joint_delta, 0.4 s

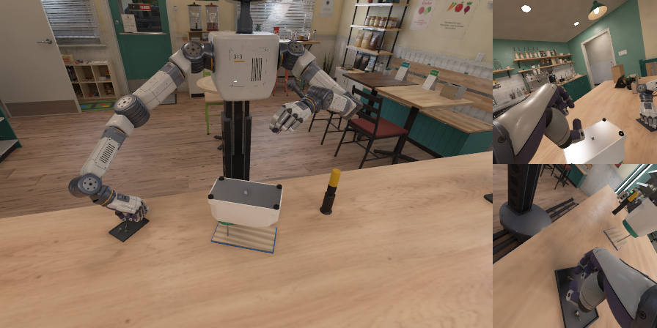R joints 44 51 -54 33 109 -86 -127, 469 -510 11, 0 -1 -100, -9 100 -1, 6, tips 17 32 107, 18 62 108, 6 43 74, -10 40 66, -21 39 60. L joints 52 35 -53 109 64 -33 23, 557 -37 365, 14 -69 -71, -65 48 -59, 13, tips 17 -27 106, 17 -67 107, 6 -43 74, -10 -40 66, -22 -39 60. Torso joints 758. Base. Camera 1192 -284 687, -81 22 -55, 25 97 2

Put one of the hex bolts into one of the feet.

R508478498458493499479501t500500500i500500500m500500500r500500500l500500500 L499501500502500500500499t500500500i500500500m500500499r500500500l500500500
